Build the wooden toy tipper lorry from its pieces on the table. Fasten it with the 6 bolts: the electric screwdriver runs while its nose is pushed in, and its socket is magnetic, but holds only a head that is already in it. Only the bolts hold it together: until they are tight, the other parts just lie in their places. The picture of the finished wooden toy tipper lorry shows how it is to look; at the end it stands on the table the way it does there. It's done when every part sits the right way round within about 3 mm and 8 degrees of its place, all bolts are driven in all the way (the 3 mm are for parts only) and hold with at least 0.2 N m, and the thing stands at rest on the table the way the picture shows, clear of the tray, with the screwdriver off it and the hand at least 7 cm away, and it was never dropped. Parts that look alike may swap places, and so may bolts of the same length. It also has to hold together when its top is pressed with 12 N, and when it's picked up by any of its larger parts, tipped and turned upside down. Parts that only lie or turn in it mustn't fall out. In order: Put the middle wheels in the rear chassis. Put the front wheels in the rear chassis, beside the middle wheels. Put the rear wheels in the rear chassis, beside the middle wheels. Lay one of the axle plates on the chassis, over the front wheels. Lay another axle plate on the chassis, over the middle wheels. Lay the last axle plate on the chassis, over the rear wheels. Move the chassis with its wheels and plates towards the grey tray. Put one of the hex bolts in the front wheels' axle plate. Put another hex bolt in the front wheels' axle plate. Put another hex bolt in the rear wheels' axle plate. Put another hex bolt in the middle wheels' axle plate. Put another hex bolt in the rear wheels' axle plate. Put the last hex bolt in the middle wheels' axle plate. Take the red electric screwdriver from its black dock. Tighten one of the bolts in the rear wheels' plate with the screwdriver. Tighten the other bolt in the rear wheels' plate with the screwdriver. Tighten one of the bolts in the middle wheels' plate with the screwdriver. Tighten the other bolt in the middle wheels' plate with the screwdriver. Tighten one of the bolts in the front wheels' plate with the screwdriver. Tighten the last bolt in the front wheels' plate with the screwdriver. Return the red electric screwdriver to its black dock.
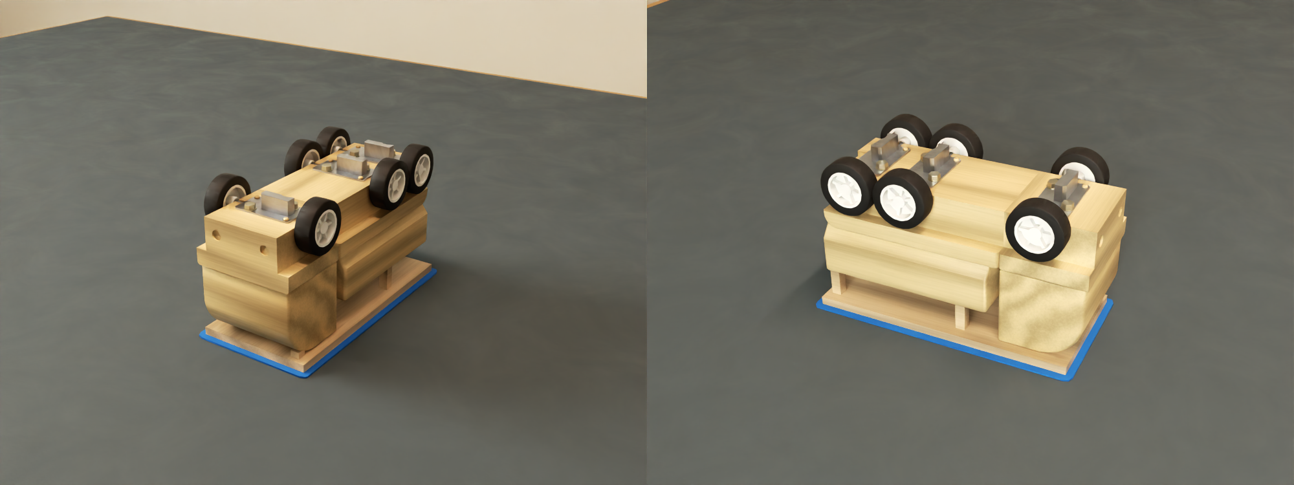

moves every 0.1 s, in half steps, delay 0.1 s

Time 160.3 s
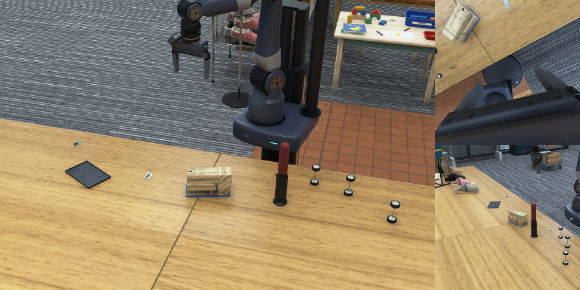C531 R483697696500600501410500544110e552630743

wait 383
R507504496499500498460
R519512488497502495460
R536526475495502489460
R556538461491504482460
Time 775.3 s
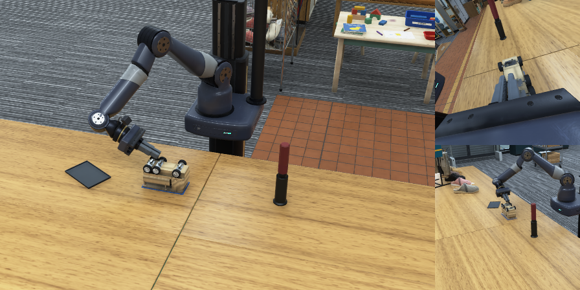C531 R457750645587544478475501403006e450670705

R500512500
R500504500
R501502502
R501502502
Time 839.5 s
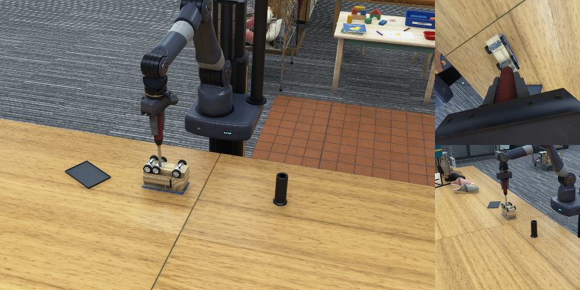C531 R457723640500600501454501411029e486642716

hold
hold
hold
hold
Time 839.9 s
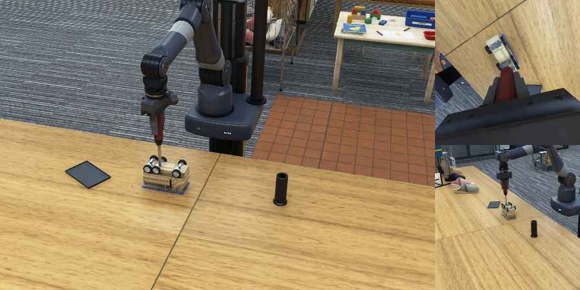C531 R457723640500600501454501411029e486642716

hold
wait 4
R498494501
R503484501
R518478502
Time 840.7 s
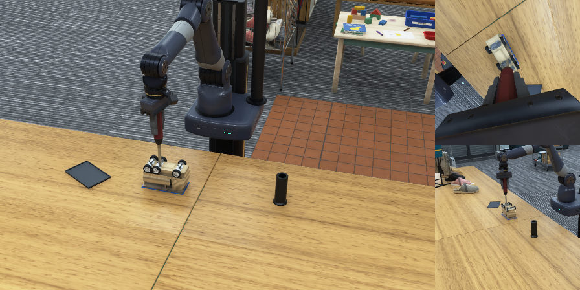C531 R457722640500600501454501411029e486642716

R537472503
R554484501
R564494499
R556496500
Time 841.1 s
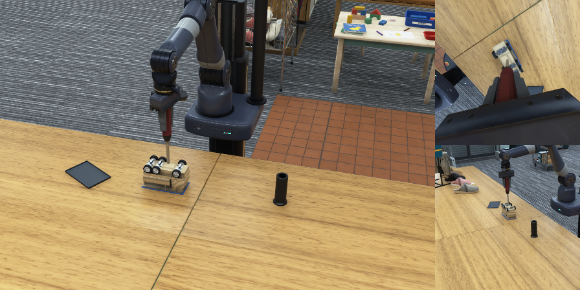C531 R466718640499600501454501411029e489641718

R539496500
R520496501
R507496502
hold
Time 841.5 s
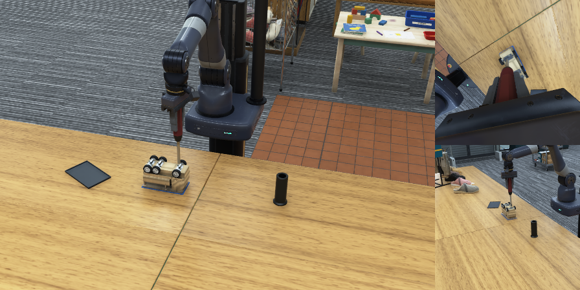C531 R474718639499600501454501411029e493640719

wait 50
R499498503
R496500506
R494502507
R494504507
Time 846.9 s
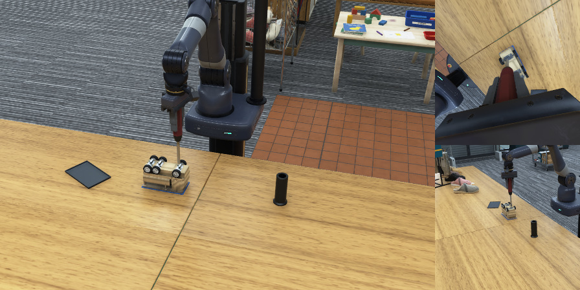C531 R473719640500600501454501411029e492640719

R496506506
R498506505
R501506504
R503506503
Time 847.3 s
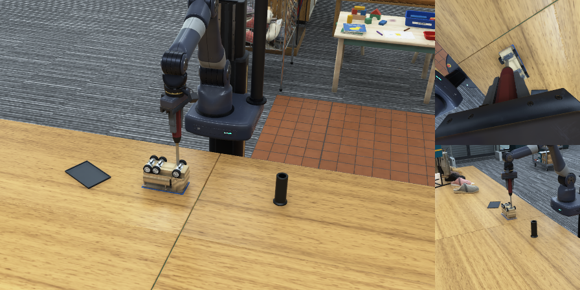C531 R473721640500600501454501411029e492640719

R503508501
R501512502
R500508500
R499506503
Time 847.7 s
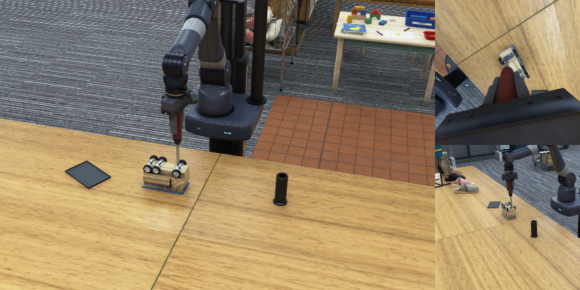C531 R473722640499600501454501411029e492640719

R499506503
R499506503
hold
hold
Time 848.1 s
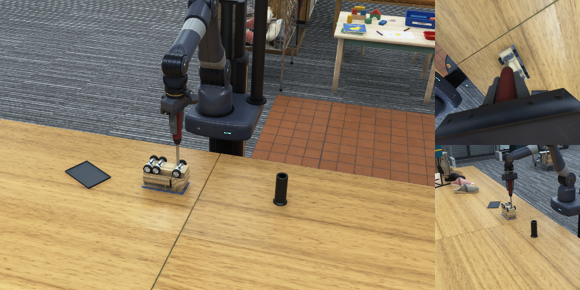C531 R473722640500600501454501411029e492640719

hold
R499506503
hold
hold
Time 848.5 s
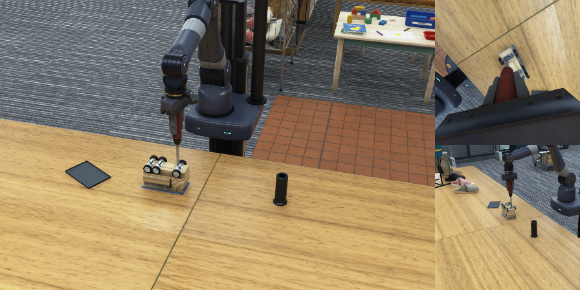C531 R473722640500600501454501411029e492640719

R501506502
hold
hold
R501506502
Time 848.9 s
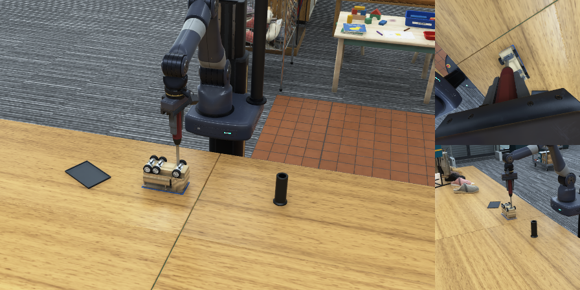C531 R473722640499600501454501411029e492640719

R501508502
hold
hold
R499506503
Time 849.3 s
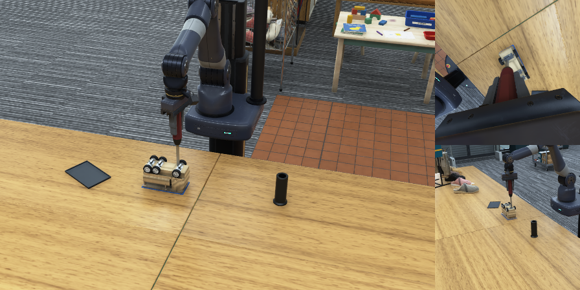C531 R473722640499600501454501411029e492640719

R498508501
hold
hold
hold
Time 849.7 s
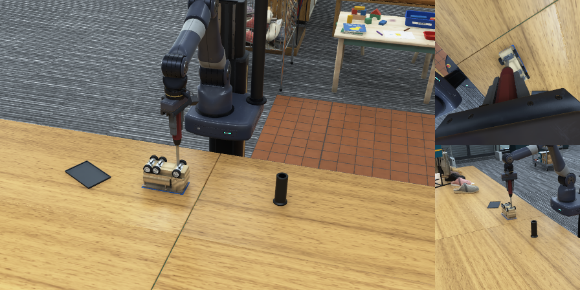C531 R473723640500600501454501411029e492640719

hold
hold
hold
hold
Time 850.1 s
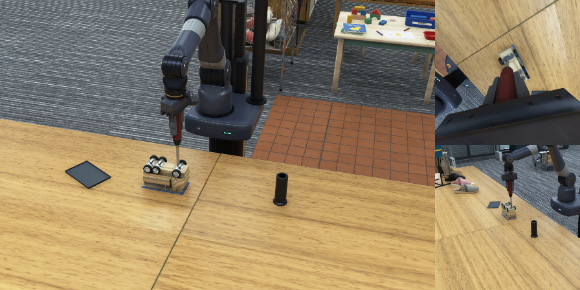C531 R473723640500600501454501411029e492640719

R501508502
hold
hold
hold
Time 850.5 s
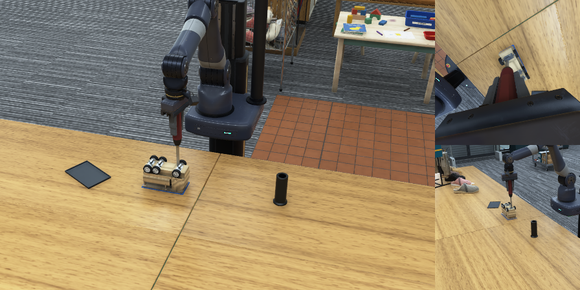C531 R473723640499600501455501411029e492640719

hold
hold
hold
hold
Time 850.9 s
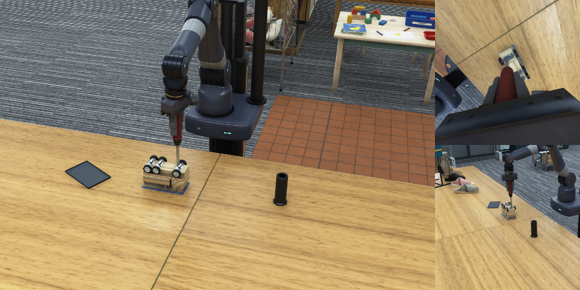C531 R473723640499600501454501411029e492640719

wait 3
R499500503
R501488502
R505480496
R513474484
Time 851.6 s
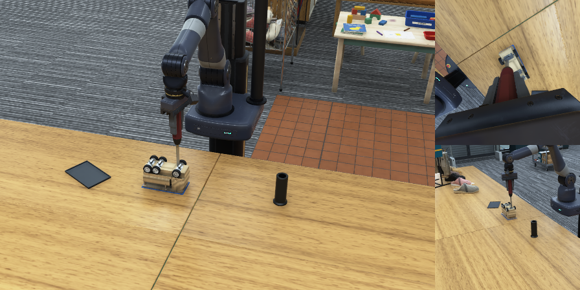C531 R473722640500600501454501411029e492640719

R518476474
R517488472
R512494481
R505496492
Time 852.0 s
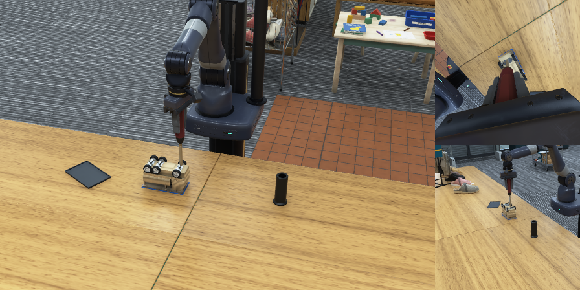C531 R476718635500600501454501411029e493642716

R502496499
hold
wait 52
R497498503
R493500505
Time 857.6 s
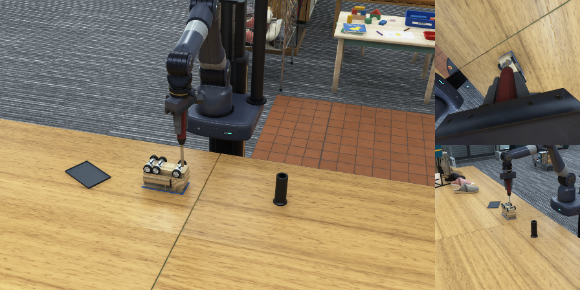C531 R477718634500600501454501411029e493642715

R492500507
R490502508
R492502507
R495504504
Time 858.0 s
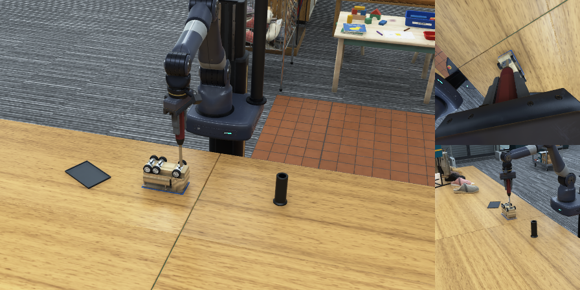C531 R475719635500600501454501411029e493642715

R499506503
R499510503
R501508502
R501510502
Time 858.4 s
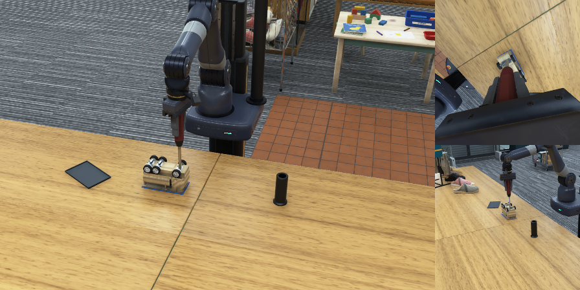C531 R475721635500600501454501411029e492642715

R501512502
R500510500
hold
R499508503
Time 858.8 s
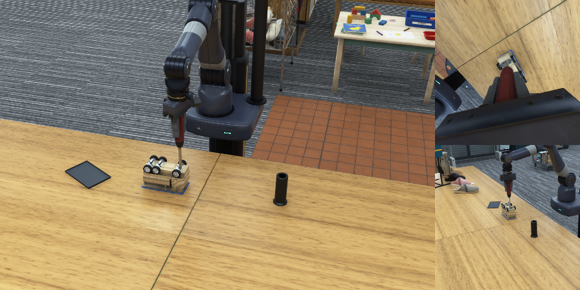C531 R475722635500600501454501411029e492642715

hold
R499506503
R498506501
hold
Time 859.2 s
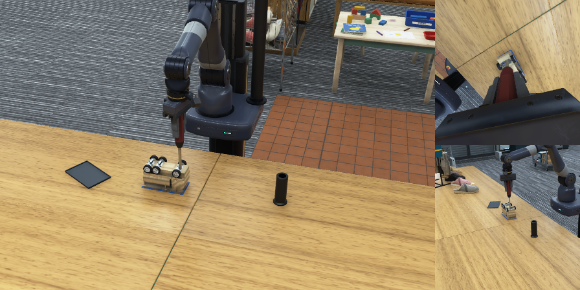C531 R475722635500600501454501411029e492642715

hold
R498508501
hold
hold
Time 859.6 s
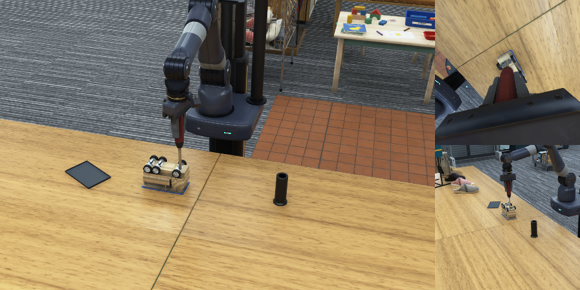C531 R475722635500600501454501411029e492642715

hold
hold
hold
hold
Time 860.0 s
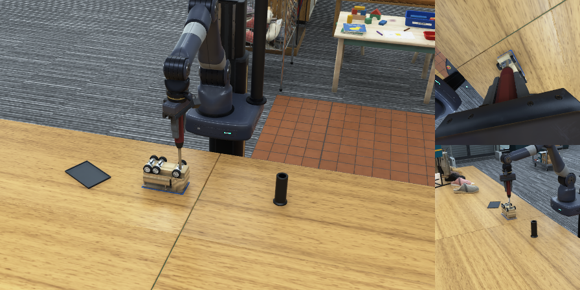C531 R475722635500600501454501411029e492642715

R498508501
hold
hold
hold
